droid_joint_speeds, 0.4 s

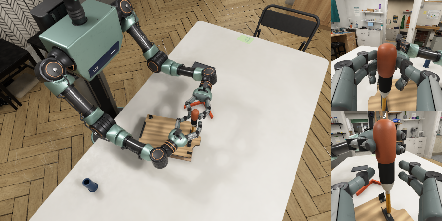R joints 34 3 63 92 -80 8, 637 -35 217, 19 98 0, 98 -19 -1, 43, tips 0 -31 145, 12 30 146, -12 30 147. L joints 36 -4 68 84 -80 16, 638 -25 265, 16 -99 -1, -99 -16 3, 27, tips 0 22 145, 12 -22 146, -12 -22 146. Torso joints 671. Base. Camera 829 -524 1088, -32 46 -83, 86 51 -5

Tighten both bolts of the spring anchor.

[0.00, 0.01, 0.00, 0.01, -0.01, 0.00, 0.65, 0.000, 0.000, 0.000, 0.000, 0.000, 0.000, 0.000, 0.000, 0.000, 0.01, -0.01, -0.01, -0.01, 0.01, 0.00, 0.90, 0.000, 0.000, 0.000, 0.000, 0.000, 0.000, 0.000, 0.000, 0.000, 0.000, 0.000, 0.000, 0.000]
